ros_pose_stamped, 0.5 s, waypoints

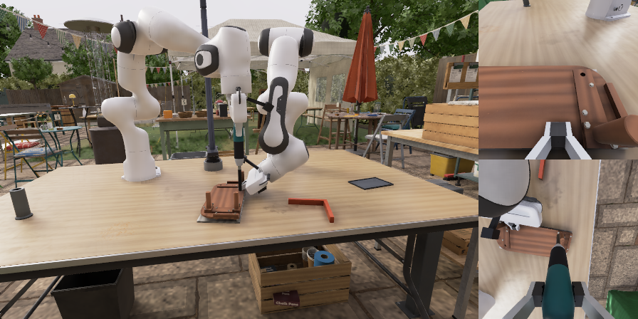R 556 64 276, 0 1 -100, 100 -6 0, 31. L 394 94 34, -21 -83 -52, -97 24 -1, 0. Camera 1301 -38 380, -96 13 -25, 14 99 -3
right_pose: {position: {x: 0.5562, y: 0.0644, z: 0.2764}, orientation: {x: -0.728, y: -0.685, z: -0.004, w: 0.004}}
right_gripper: {position: 0.0312}
left_pose: {position: {x: 0.3944, y: 0.0944, z: 0.0345}, orientation: {x: 0.536, y: -0.689, z: 0.302, w: 0.383}}
left_gripper: {position: 0.0000}

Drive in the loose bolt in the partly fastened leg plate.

right_pose: {position: {x: 0.5553, y: 0.0634, z: 0.2640}, orientation: {x: -0.728, y: -0.685, z: -0.004, w: 0.004}}
right_gripper: {position: 0.0216}
left_pose: {position: {x: 0.3928, y: 0.0945, z: 0.0285}, orientation: {x: 0.538, y: -0.690, z: 0.298, w: 0.382}}
left_gripper: {position: 0.0001}
